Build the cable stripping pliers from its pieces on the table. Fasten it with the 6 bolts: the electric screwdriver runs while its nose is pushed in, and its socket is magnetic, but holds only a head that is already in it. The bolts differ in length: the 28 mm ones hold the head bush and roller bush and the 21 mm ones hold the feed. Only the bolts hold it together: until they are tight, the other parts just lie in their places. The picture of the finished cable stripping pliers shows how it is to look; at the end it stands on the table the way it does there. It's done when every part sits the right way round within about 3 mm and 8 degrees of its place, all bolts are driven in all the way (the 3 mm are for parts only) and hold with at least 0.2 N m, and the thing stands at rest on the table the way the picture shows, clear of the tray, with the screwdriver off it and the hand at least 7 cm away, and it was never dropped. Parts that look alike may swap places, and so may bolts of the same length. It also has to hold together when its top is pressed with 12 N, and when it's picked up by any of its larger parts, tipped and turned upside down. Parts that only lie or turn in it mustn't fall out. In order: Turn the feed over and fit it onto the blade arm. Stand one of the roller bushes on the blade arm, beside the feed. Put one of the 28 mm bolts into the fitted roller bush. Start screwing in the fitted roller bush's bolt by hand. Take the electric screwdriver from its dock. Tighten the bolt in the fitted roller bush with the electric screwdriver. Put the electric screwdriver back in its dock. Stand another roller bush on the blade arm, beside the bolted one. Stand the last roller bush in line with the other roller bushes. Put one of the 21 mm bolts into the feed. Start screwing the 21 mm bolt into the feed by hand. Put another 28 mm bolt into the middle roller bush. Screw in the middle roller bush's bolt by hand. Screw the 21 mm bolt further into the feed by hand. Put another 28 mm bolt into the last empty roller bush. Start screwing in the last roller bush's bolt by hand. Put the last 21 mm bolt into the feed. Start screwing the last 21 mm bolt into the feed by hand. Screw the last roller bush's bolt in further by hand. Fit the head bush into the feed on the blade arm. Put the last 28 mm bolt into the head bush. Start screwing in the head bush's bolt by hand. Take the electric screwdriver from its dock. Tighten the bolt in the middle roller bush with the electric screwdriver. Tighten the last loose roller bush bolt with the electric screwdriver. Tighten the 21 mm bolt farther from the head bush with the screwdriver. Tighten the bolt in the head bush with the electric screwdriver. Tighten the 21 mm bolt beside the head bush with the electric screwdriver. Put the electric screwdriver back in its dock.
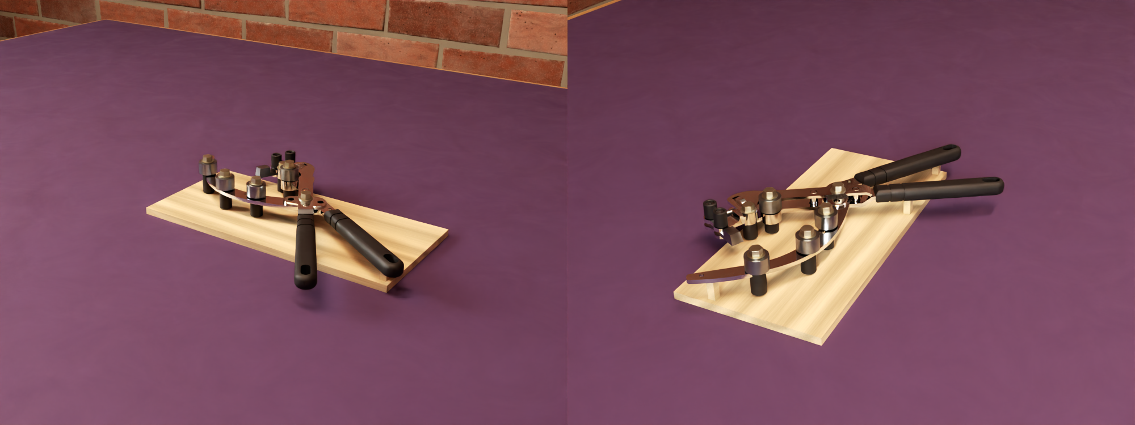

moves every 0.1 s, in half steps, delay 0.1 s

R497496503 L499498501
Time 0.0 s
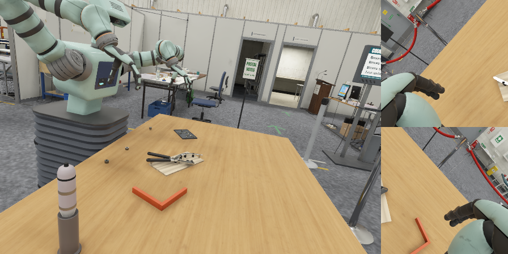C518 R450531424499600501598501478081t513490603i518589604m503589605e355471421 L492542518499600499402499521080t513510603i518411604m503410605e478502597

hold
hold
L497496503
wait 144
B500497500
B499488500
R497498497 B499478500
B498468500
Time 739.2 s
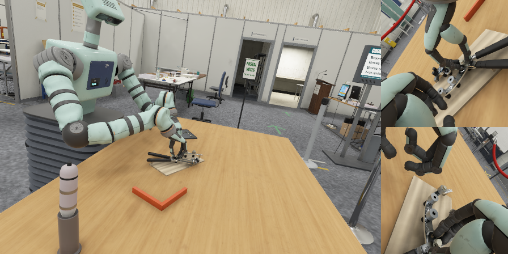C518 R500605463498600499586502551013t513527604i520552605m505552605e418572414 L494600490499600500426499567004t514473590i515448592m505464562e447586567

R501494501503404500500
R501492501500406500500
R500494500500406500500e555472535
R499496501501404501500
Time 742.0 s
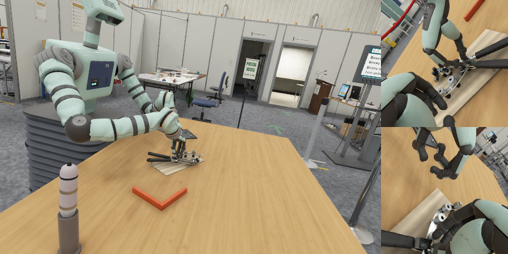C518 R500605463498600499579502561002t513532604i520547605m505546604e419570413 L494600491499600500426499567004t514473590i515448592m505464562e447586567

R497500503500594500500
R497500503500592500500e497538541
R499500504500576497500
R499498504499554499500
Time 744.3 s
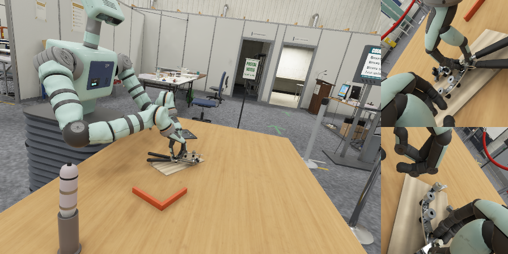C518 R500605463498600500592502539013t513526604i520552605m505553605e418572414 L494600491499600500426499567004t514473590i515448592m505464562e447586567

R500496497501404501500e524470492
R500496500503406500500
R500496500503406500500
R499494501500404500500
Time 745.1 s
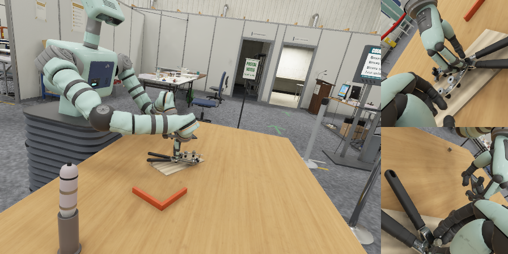C518 R501605464500600500482500598013t513526604i520552605m505552605e435560423 L494600490499600500426499567004t514473590i515448592m505464562e447586567

R497496503499452501500
R497494503497478500500
hold
hold
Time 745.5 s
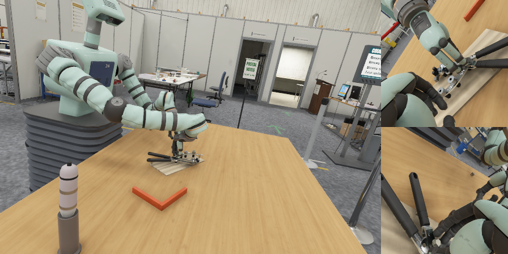C518 R500605465500600499454501589013t513526604i520552605m505552605e442555432 L494600491499600500426499567004t514473590i515448592m505464562e447586567

Rt500505500i500495500m500495500
hold
Rt500502500i500499500m500499500
Rt500505499i499497499m500498499
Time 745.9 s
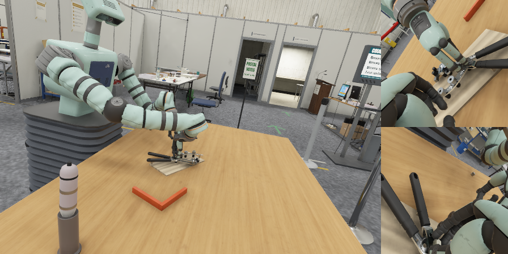C518 R500605465500600499454501589007t513529605i520549606m505549606e442555432 L494600491499600500426499567004t514473590i515448592m505464562e447586567

R497496500500506500500
R497498500500526500500
R496498502500550500500
R496498499500572500500
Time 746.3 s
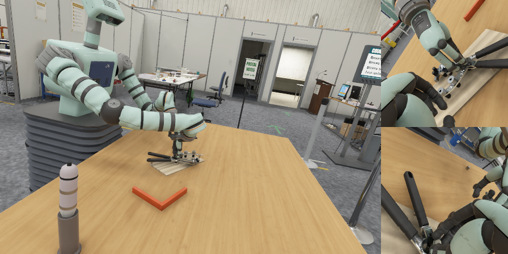C518 R500605464499600498473501596005t512531605i520548605m505548605e439557427 L494600491499600500426499567004t514473590i515448592m505464562e447586567

R496498499500588500500t501504499
R497498500501594499500
R497498500501596499500e442532457
R497498500501594499500
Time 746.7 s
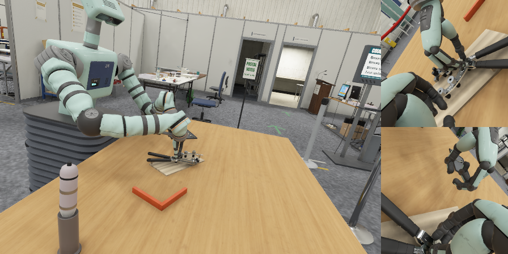C518 R500605463498600498541502591004t512531604i520548605m505548605e426565414 L494600490499600500426499567004t514473590i515448592m505464562e447586567

R497500503501594499500m500499500
R497500503501596499500e470524491
R497498503501594499500
R497498503500594500500
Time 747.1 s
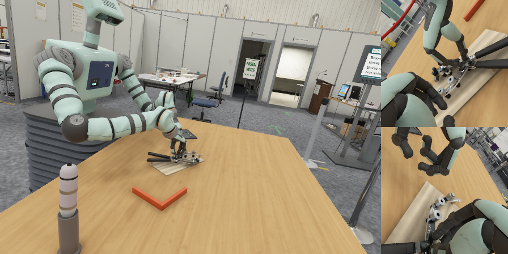C518 R500605463498600500591502541004t513532604i520548605m505548605e419569411 L494600491499600500426499567004t514473590i515448592m505464562e447586567

R499498504499588499500e502538542
R499498504499570499500m500498499
R500498503499548499500
R499498501499522499500
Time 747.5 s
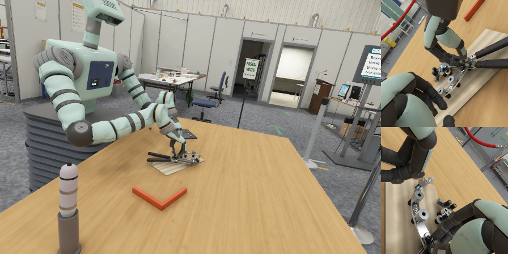C518 R499605463498600501600502493003t513532604i520548605m505548605e419575418 L494600491499600500426499567004t514473590i515448592m505464562e447586567

Rm500499500
hold
hold
hold
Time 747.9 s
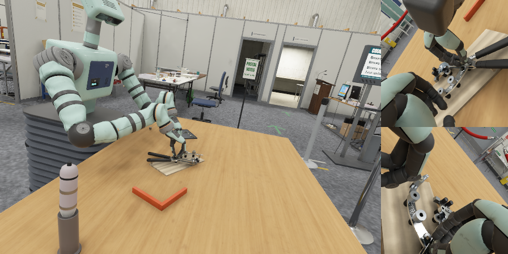C518 R499605463499600501599501487003t513532604i520547605m505547605e419576420 L494600491499600500426499567004t514473590i515448592m505464562e447586567

Rt500501500i500499500
Rt500499500i500501500m500501500
hold
Rt500498500i500502500m500502500
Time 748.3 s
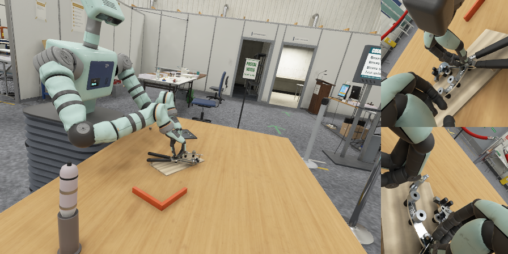C518 R499605463499600501599501487004t513531605i520548605m505547605e419576420 L494600491499600500426499567004t514473590i515448592m505464562e447586567

Rt500497500i500503500m500503500
Rt500497500i500503500m500504500
hold
Rt500498500
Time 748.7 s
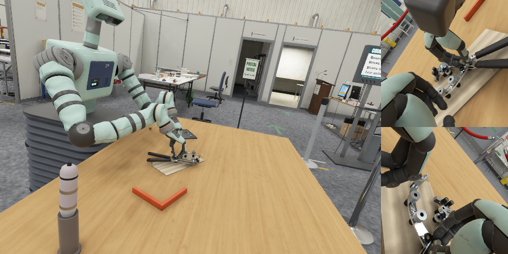C518 R499605463499600501599501487011t512528604i520551605m505551605e419576420 L494600491499600500426499567004t514473590i515448592m505464562e447586567

R499496501500486500500
R500496500500466500500m500500501
R499498499500442500500
R497498500500420500500
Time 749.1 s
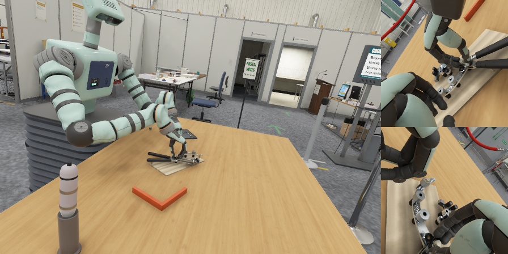C518 R500605463498600500599502513012t512527604i520552605m505552605e419573415 L494600491499600500426499567004t514473590i515448592m505464562e447586567

R499496499500408500500
R499496499503404500500
R500496500503406500500e526476502
R500494500501406501500
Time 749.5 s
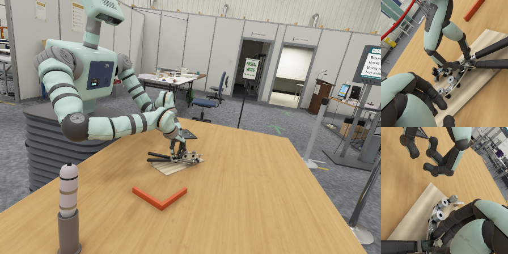C518 R500605463499600499567502575012t512527604i520552605m505552606e421565411 L494600490499600500426499567004t514473590i515448592m505464562e447586567

R500494500501406501500
R500496503503406500500
R500496503500404500500
R500494503500404500500
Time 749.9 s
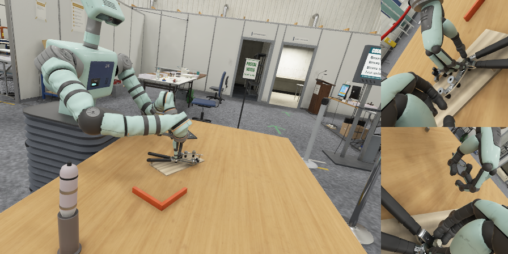C518 R501605464500600499500501600012t512527604i520552605m505552606e433560420 L494600490499600500426499567004t514473590i515448592m505464562e447586567

R499494504500420500500
R497496503497440500500
R496496502497464500500
R496494502499486501500
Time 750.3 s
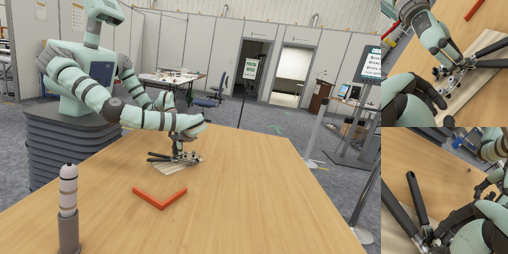C518 R501605464500600500455501589012t512527604i520552605m505552606e442554431 L494600491499600500426499567004t514473590i515448592m505464562e447586567

R497496500
Rt500501500i500499500m500498500
Rt500502500i500498500m500499500
Rt501504499m500498499
Rt501504499m500498499
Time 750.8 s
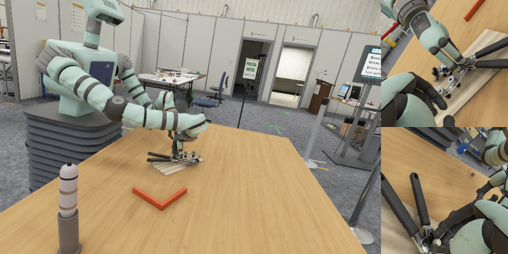C518 R501605464500600499454501589010t513528604i520550605m505551606e443554432 L494600491499600500426499567004t514473590i515448592m505464562e447586567

Rt500504499i500499499m500498499
hold
hold
R496496502500514500500i500499500
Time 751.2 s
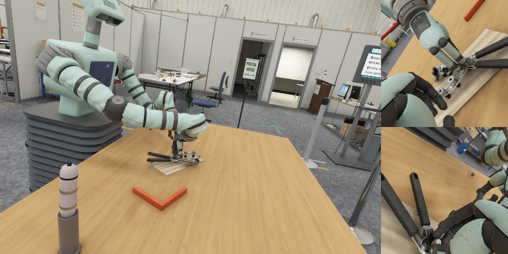C518 R501605464500600499454501589006t513531604i520550605m505549605e443554432 L494600491499600500426499567004t514473590i515448592m505464562e447586567

R496496502500534500500
R497498500499560499500
R497498500499582499500
R496496499501592499500m500499500
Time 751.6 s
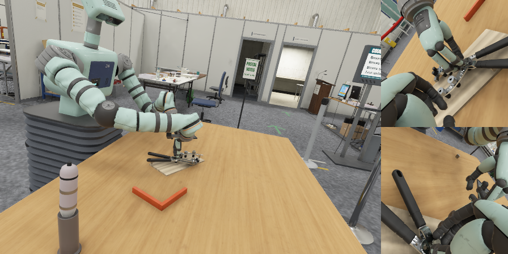C518 R501605464499600498496502600005t512531604i520549605m505549604e434559421 L494600491499600500426499567004t514473590i515448592m505464562e447586567

R496498499501594499500
R496498502501594499500
R497498503501594499500i500499500e456522470
R497498503501594499500
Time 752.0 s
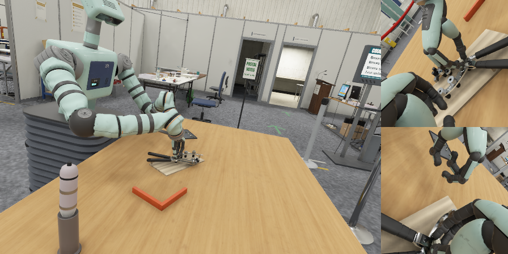C518 R500605463498600499563502578005t512531604i520549605m505548604e423564410 L494600491499600500426499567004t514473590i515448592m505464562e447586567

R499498501501594499500
R499498504501594499500e488530516
R499498504500594500500
R499496501499580499500t501502500
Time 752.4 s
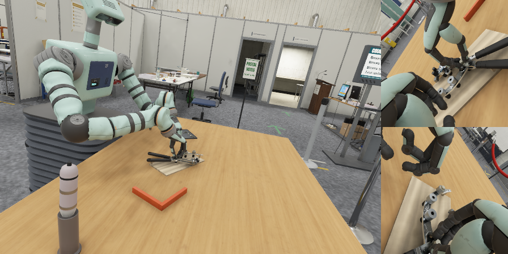C518 R500605463498600501599502517004t512531604i520549605m505548605e419569413 L494600490499600500426499567004t514473590i515448592m505464562e447586567

R499496501499560499500
R500498503499538499500i500499500
R499498501m500499500
hold
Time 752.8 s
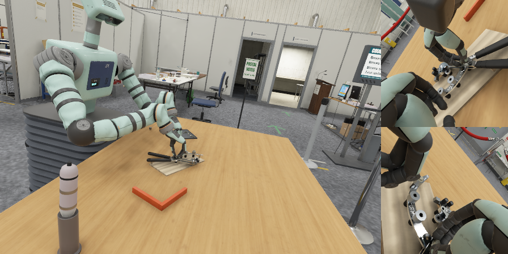C518 R499605463499600501599501487004t512531604i520548605m505548604e420573417 L494600491499600500426499567004t514473590i515448592m505464562e447586567

R499498501i500499500
Rm500499500
hold
Rt500501500
Rt500499500i500501500m500501500
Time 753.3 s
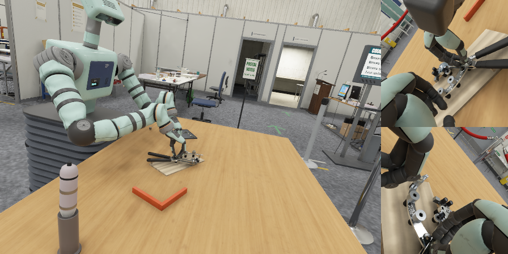C518 R499605463499600501599501487004t512531604i520548605m505547605e421573417 L494600491499600500426499567004t514473590i515448592m505464562e447586567

Rt500499500i500502500m500502500
Rt500498500i500503500m500503500
Rt500497500i500503500m500504500
hold
hold
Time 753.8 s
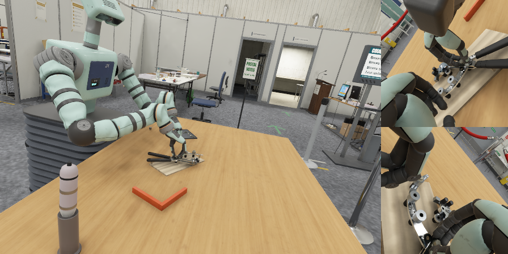C518 R499605463499600501599501487010t512528604i520551605m505551604e421573418 L494600491499600500426499567004t514473590i515448592m505464562e447586567

Ri500501500
R499494501t501499500m500501500
R499490501m500501501
R499482501
R499478501t500499500
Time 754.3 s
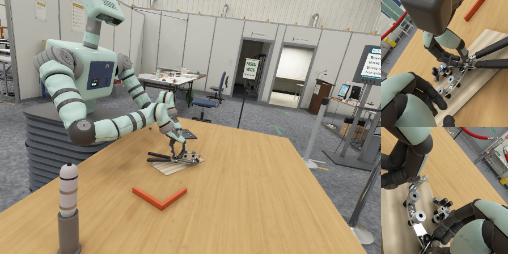C518 R499604463499600501599501487013t513527604i520552605m505552605e421573417 L494600491499600500426499567004t514473590i515448592m505464562e447586567

R499482501
R499488501
R499492501
hold
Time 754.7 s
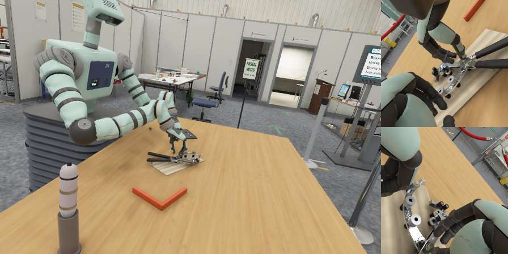C518 R500601463499600501599501487014t513526604i520552605m505552605e422572417 L494600491499600500426499567004t514473590i515448592m505464562e447586567

hold
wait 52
Rt500497500i500503500m500503500
R497496500 L499496507
R497492500i500503500 L501496517
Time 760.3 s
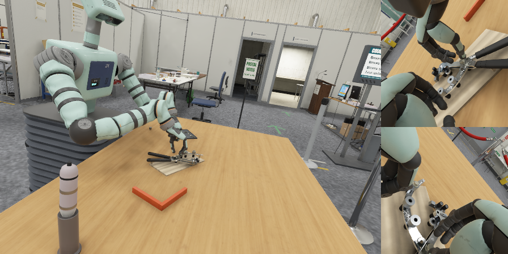C518 R500601463499600501599501487016t513525604i520553605m505554605e422572417 L494600491499600500426499567004t514473590i515448592m505464562e447586567

R497484503500498500500 L506496538
R497476509500494500500 L511496562
R494472521503486500500 L516494583
R491468533504478501500 L518494596500498500500
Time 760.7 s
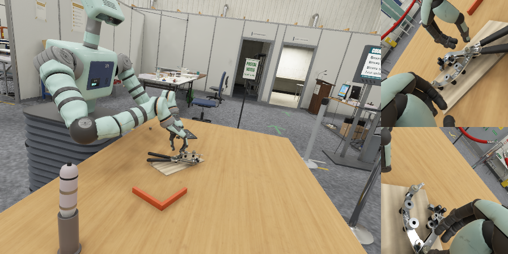C518 R499597465499600502600501493020t512523604i520556605m505555605e423570417 L496600504499600500426499567004t514473590i515448592m505464562e446587578

R490468540506472503500 L519496600
R489472541509468503500 L521496598500498500500
R487476543509464503500 L522496600
R489476544509464503500 L522496600
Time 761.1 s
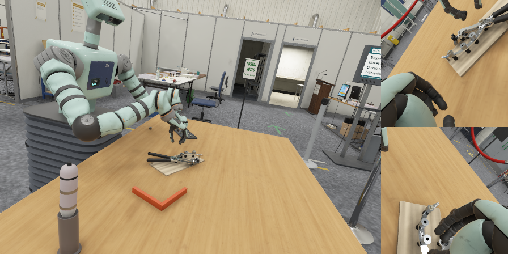C518 R497591475496600506598503517020t512523604i520556605m505555605e425568417 L501599526499600499425500566004t514473590i515448592m505464562e443586595

R490476546507466504500 L521496601
R490478546507466504500 L521498601500498500500
R490480546507464504500 L521498601
R490480546506464505500 L519500597500498500500
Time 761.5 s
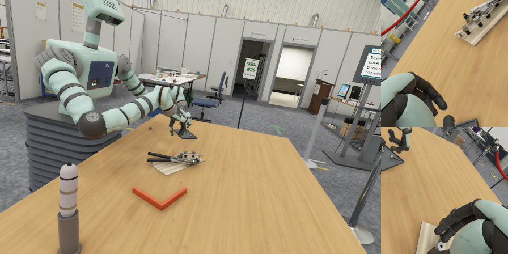C518 R495587485491599510590504543020t512523604i520556605m505555605e429565420 L506599548499600499425500566004t514473590i515448592m505464562e438582610

R490478543506464505500 L519508586e479490535
R490478543507466507500 L517516573
R489478544507466507500 L511526556
R489478547506464505500 L506528538
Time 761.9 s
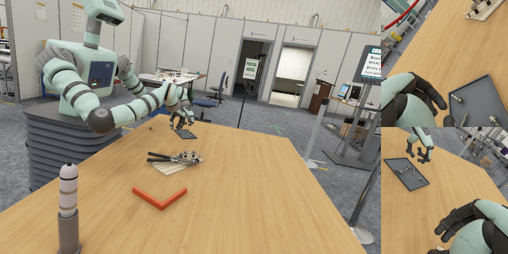C518 R494583494484598511577505563020t512523604i520556605m505555605e433563423 L510602564499600499424500565004t514473590i515448592m505464562e433580616

R489480544505464507500 L501520523
R490480543505466507500 L497508509
R492478544503466506500
R490480543503468506500 L497498500
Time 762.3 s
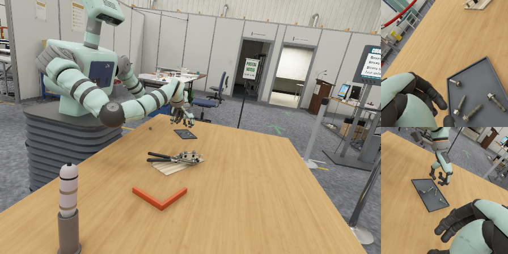C518 R492579505477597508556506582020t512523604i520556605m505555605e439559430 L511607568499600499424500565004t514473590i515448592m505464562e430581617

R489490539503472506500 L497498500500498500500
R490500529502476504500 L499496499
R492512517500486503500
R493520507e496516519
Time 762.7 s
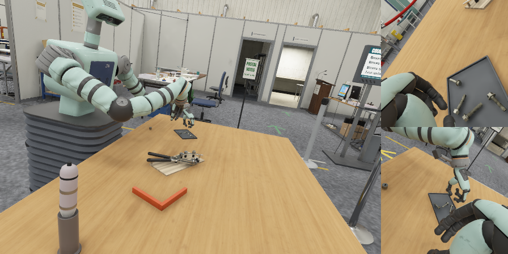C518 R490579513471596504538507592020t512523604i520556605m505555605e444556439 L511607569499600499424500565004t514473590i515448592m505464562e430581617

R494514500
R496504499500500500500
R499500499
hold
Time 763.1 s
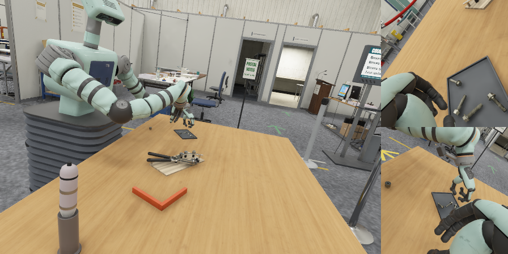C518 R490582514471596504537508592020t512523604i520556605m505555605e443558441 L511607568499600499424500565004t514473590i515448592m505464562e430581617

hold
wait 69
L497498497
L493500493
L487506488
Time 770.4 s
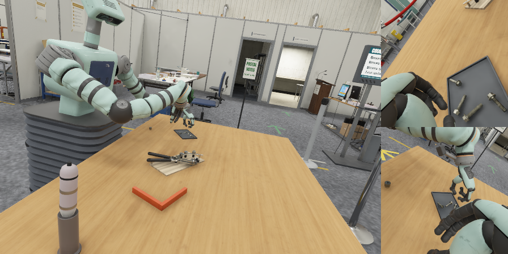C518 R490582514471596504537508592020t512523604i520556605m505555605e443558441 L510607568499600499424500565004t514473590i515448592m505464562e430581617

L478514477
L472520471e487522482
L478522477503500500500
L484524485
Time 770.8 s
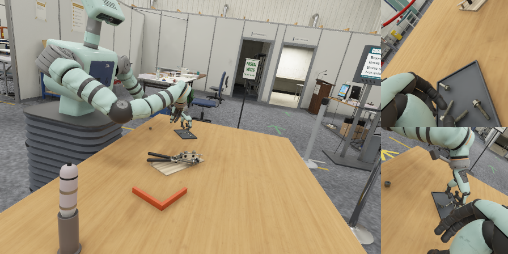C518 R490582514471596504537508592020t512523604i520556605m505555605e443558441 L506611564499600499424500564004t514473590i515448592m505464562e427585614

L491518492500500500500
L497512497
L497506500
L497502500
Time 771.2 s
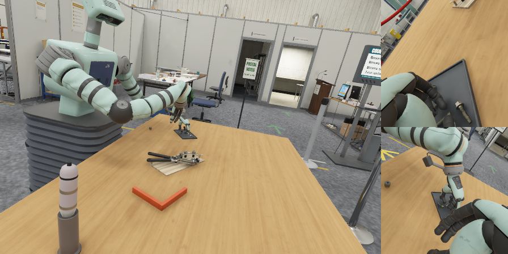C518 R490582514471596504537508592020t512523604i520556605m505555605e443558441 L505615562499600500424499564004t514473590i515448592m505464562e425586614

hold
hold
Lt500494500i500504500
Li500505500
hold
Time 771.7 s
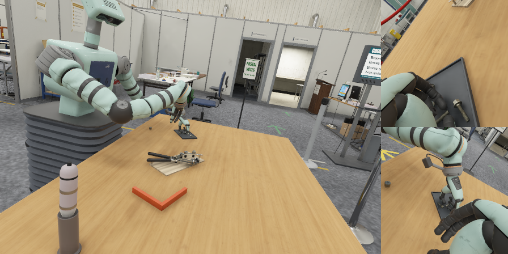C518 R490582514471596504537508592020t512523604i520556605m505555605e443558441 L505616562499600500424499564003t514472590i515449592m505464562e425586613

Lt500497500i500505500
Lt500498500i501505500
Lt500500501
Lt501498498i501503497m500500499
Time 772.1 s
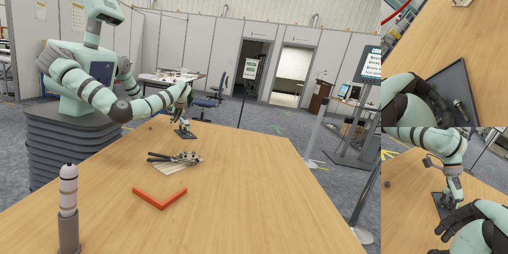C518 R490582514471596504537508592020t512523604i520556605m505555605e443558441 L505616562499600500424499564000t514467591i516454593m505464562e425586614

Lt501493495i501507494m500500497
Lt502489492i502510492
Lm500500497
Lt501489493i502511493m500500497
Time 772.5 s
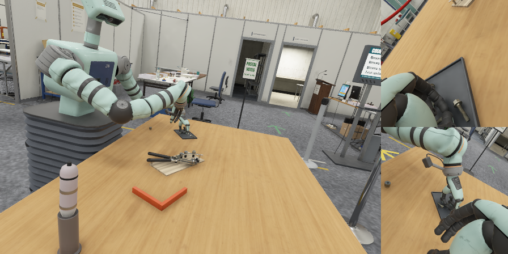C518 R490582514471596504537508592020t512523604i520556605m505555605e443558441 L505616562499600500424499564000t515467590i516455591m505464560e425586614

hold
Lt501489494i502511493m500500497
hold
Lm500500497
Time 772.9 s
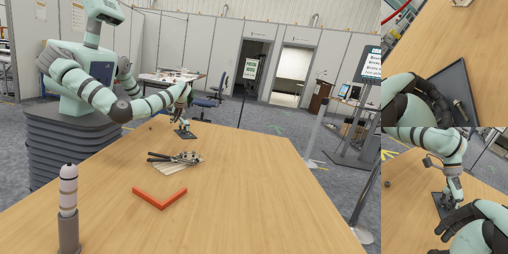C518 R490582514471596504537508592020t512523604i520556605m505555605e443558441 L505616562499600500424499564000t515467590i516455592m505464557e425586614

hold
Lm500500498
Lm500499498
hold
Lm500499499
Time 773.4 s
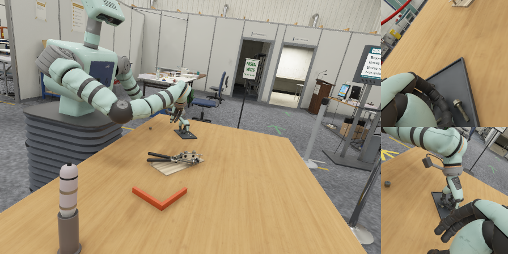C518 R490582514471596504537508592020t512523604i520556605m505555605e443558441 L505616562499600500424499564000t515466590i516455592m505462553e425586614

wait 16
Lt502489494
L497494500
L497490500
L499482499
L498474496501502499500
